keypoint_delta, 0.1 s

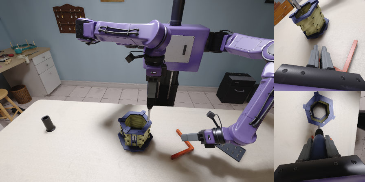R 61 293 434, 0 100 1, 7 -1 100, 35. L 226 512 381, -81 50 29, 57 57 59, 11. Base. Camera 620, 1 56 83, 100 -1 0

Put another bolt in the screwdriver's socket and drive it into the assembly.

R500504502501499510499499490 L533495517537549475521539492 B500500500
